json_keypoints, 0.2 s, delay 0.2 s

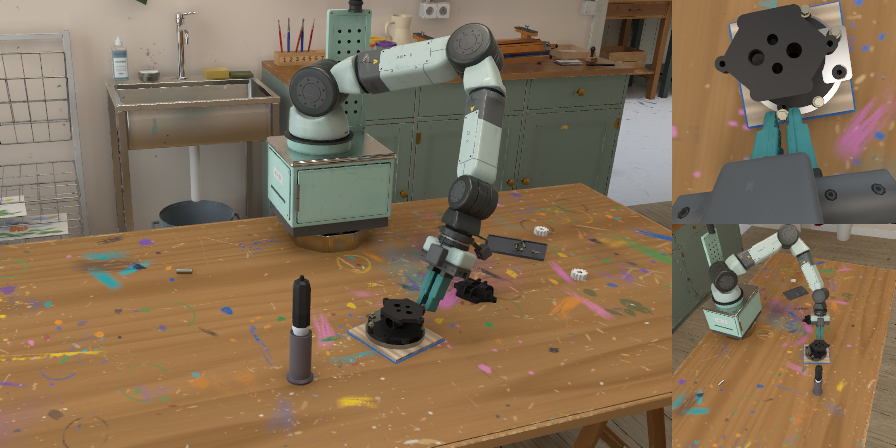R 480 31 60, 13 -42 -90, -94 -34 2, 11. Camera 1626 -619 775, -86 34 -39, 35 94 4
{"arm": {"points": [463.9, 81.4, 167.9, 494.0, 36.1, 59.8, 465.1, 25.7, 60.5]}}

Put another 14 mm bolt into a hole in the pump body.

{"arm": {"points": [465.9, 76.9, 164.1, 490.6, 30.3, 55.9, 471.7, 23.6, 56.3]}}
